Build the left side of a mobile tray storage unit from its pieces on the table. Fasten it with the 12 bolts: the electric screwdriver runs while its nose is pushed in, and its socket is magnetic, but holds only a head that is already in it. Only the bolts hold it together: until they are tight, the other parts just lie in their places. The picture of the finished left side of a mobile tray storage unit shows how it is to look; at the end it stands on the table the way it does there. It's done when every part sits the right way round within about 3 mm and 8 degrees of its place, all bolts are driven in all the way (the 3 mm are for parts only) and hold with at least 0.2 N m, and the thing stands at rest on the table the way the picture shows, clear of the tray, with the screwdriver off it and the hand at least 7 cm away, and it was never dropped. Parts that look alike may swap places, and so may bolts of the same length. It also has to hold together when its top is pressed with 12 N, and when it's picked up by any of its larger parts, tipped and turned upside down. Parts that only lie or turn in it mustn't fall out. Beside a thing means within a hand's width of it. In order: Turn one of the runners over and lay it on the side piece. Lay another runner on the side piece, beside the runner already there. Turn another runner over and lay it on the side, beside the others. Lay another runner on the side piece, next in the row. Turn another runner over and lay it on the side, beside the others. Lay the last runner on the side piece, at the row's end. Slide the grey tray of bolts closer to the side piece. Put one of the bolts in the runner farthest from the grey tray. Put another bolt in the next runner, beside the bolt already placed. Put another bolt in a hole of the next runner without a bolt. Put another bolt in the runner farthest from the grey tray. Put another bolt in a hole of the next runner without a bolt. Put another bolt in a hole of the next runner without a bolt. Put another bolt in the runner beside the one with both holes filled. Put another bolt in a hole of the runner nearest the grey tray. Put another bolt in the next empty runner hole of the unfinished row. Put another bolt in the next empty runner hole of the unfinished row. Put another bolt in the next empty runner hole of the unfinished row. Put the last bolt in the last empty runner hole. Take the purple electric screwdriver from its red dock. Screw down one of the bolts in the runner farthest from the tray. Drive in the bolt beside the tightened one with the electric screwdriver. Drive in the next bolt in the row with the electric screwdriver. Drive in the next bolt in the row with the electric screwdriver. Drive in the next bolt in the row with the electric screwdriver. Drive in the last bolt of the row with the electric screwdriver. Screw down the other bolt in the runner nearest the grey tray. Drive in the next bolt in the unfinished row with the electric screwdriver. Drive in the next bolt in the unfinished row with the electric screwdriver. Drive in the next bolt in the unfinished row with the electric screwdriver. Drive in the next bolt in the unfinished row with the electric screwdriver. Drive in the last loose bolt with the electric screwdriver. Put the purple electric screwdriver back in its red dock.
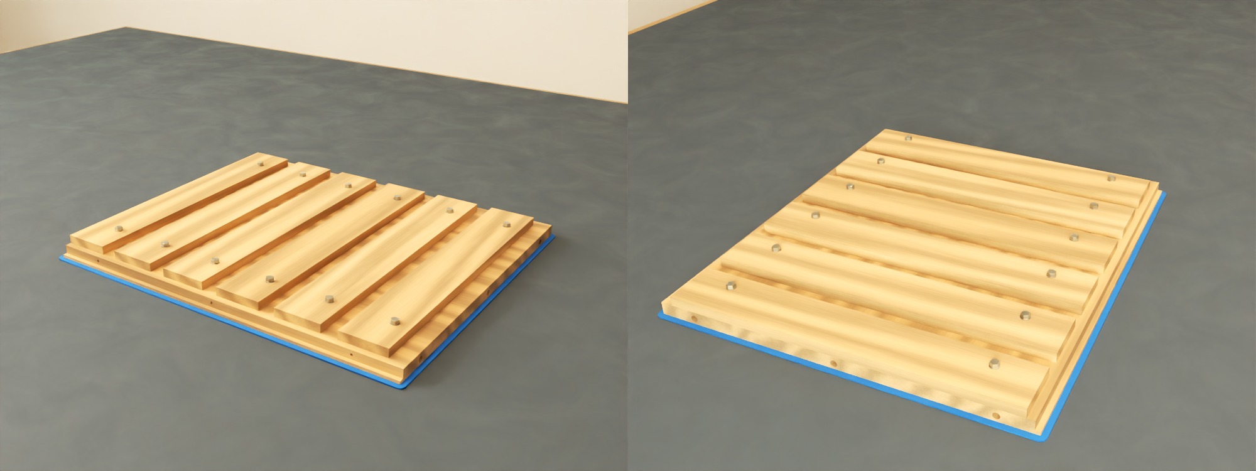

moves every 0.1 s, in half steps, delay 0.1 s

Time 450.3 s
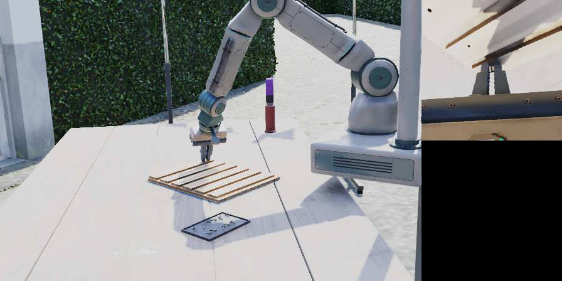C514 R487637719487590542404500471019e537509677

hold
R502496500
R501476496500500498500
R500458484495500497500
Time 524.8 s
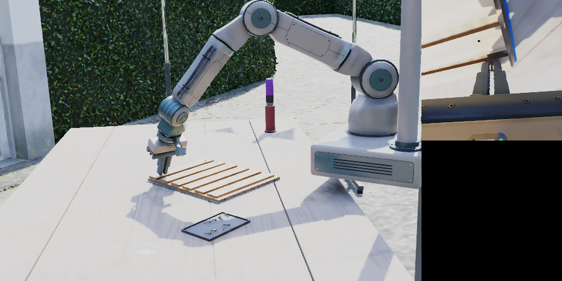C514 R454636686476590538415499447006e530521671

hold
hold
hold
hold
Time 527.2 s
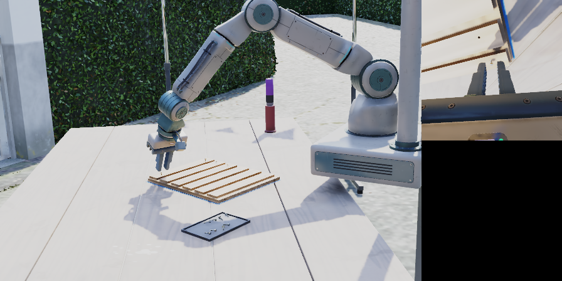C514 R455631683478591536414500449016e532518672

R540482412474514486500
R542490403471514484495
R540494404469516485500
R540496404470516487500
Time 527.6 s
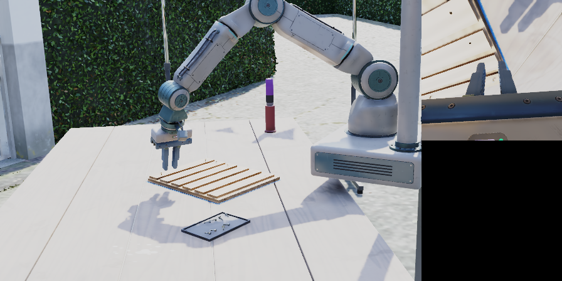C514 R464627664491598520410500457014e534514675

R542496403470516487500
R546498404470514487500
R547500406468514489500
R543502407469516491500
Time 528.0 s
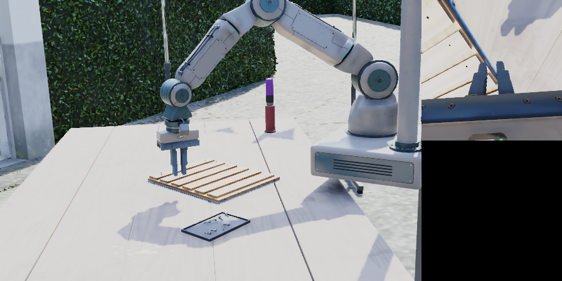C514 R471626647499600502406500466014e535514675

R540500402469516491500e496506516
R540500402467514492500
R540498404467514492500
R542496405467516492500
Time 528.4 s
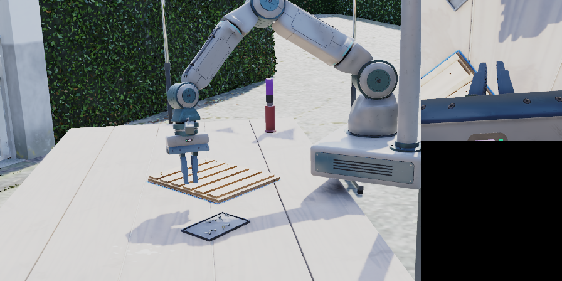C514 R480626627504598481403500476014e534514678

R544494403468516494500
R544496405468514496500
R543496407468514496500
R543500407468514496500
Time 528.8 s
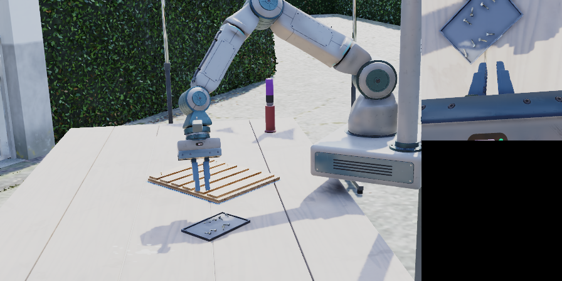C514 R489626608505591459401500487014e533516679

R543504407467516498500
R540520420471514499500
R530540439479510499500
R518550465487506499500
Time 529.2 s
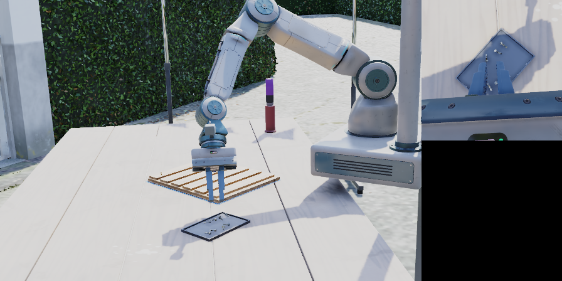C514 R497627590502580440400500497014e530521681

R510546483
R505528497
hold
R500502500
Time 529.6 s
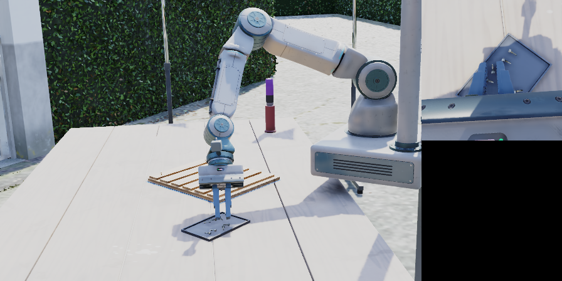C514 R500636585501577436400501499014e526530681

hold
hold
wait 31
R500502500498500500496
R498506499498504500500
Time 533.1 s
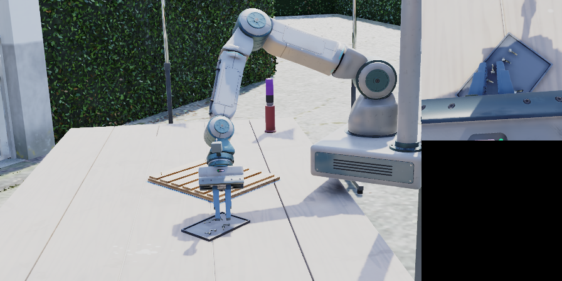C514 R500636585501577436400500499011e526530680

R498510499
R499512496500504500500
R500512498
R500512500
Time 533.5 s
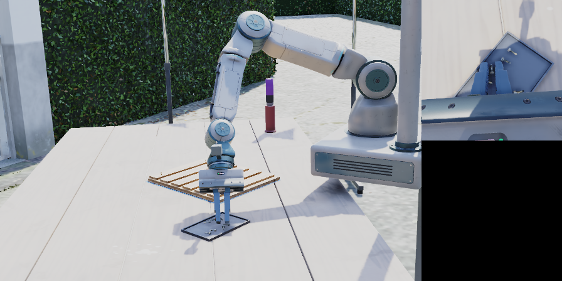C514 R499638584499576435400500502010e525532680

R500510500
R500508500
R500506500
R500506500
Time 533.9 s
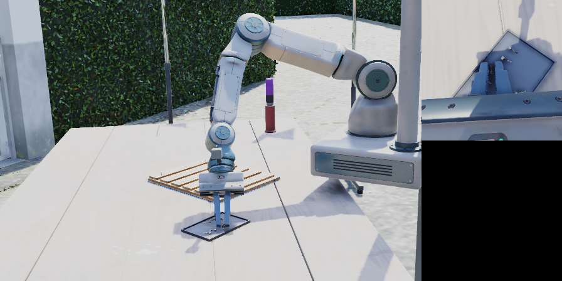C514 R499640584499576435400500502010e524533680

hold
R500500500
hold
hold
hold
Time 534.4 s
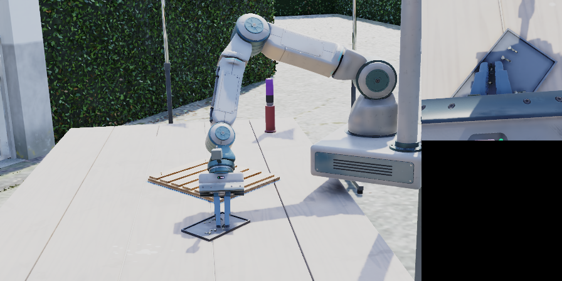C514 R499640584499576435400500502010e524534680

hold
hold
R500500500500500500490
hold
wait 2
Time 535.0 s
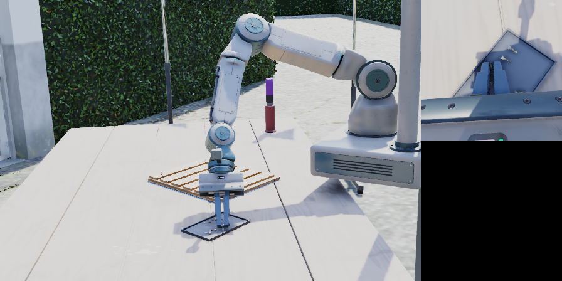C514 R499640584499576435400500502006e524534680

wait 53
R500490500
R500472500
R500450510502500501500
R503434528506500501500
R505438554514500499500
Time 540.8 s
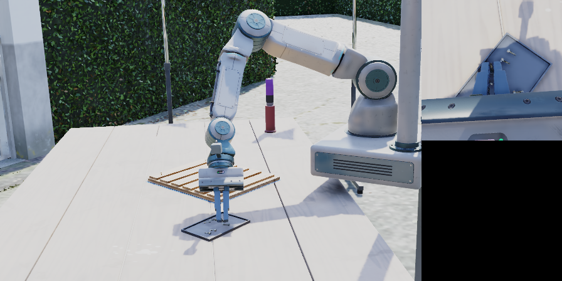C514 R499635585499577436400500502006e526529680

R510456582520500499500
R514478599524500498500
R516490607527500500500
R516498605527500500500
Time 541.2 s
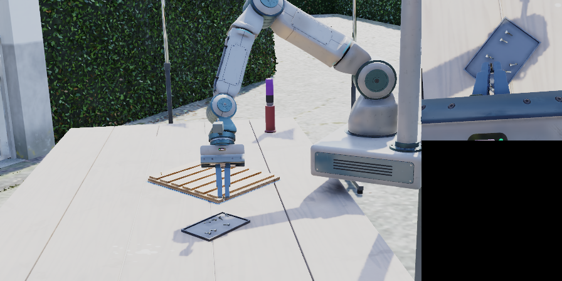C514 R501626599499584445400500502006e535513682

R513502604527500500500
R511502604528500497500e536460497
R513500604528500497500
R515498603529500499500
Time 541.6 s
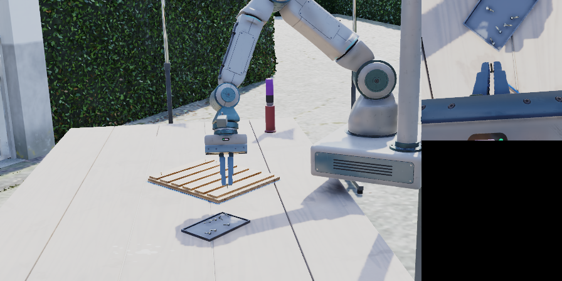C514 R504625620499592461400500503006e543503683

R517498603527500500500
R516500605527500500500
R514500606527500500500
R513500604529498499500
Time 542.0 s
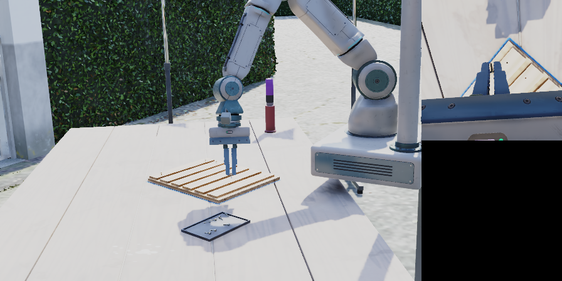C514 R507625644499598481400500503006e552495681

R517500603529498499500
R515498603529500499500e518484491
R515498603527500500500
R513498604527500500500
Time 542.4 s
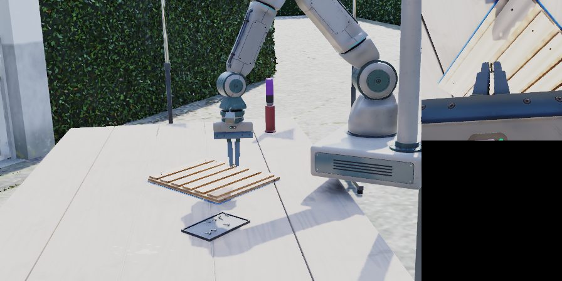C514 R510625662500600497400500502006e555492679

R513500602527500500500
R511506596527500500500
R509516588524500498500
R509526568518500500500
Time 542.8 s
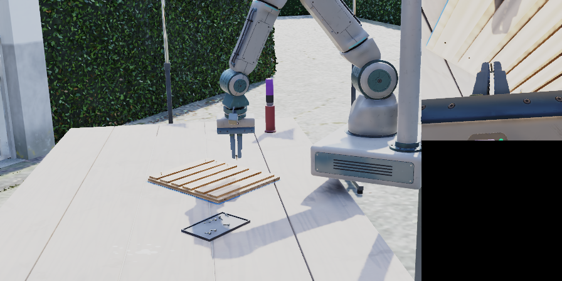C514 R512625682500599515400500502006e557491677

R504530540510500500500
R502526516
R499514504502500500500
hold
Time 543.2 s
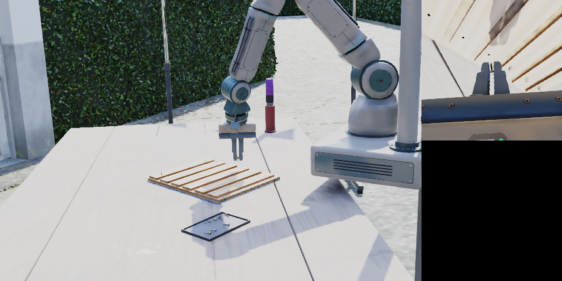C514 R513630692501597523400500502006e553494675

hold
hold
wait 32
R500502500
R501510498496500501500
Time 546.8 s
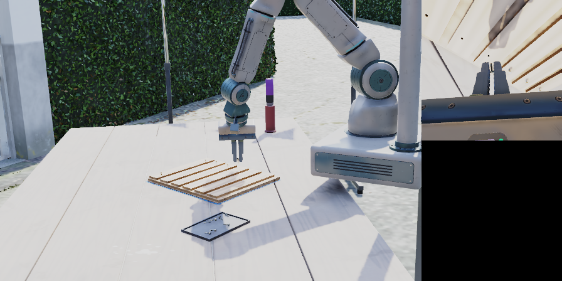C514 R513630692501597524400500502006e552495674

R503518495494500501500
R503522497494500499500
R501520498494500499500
R500514498
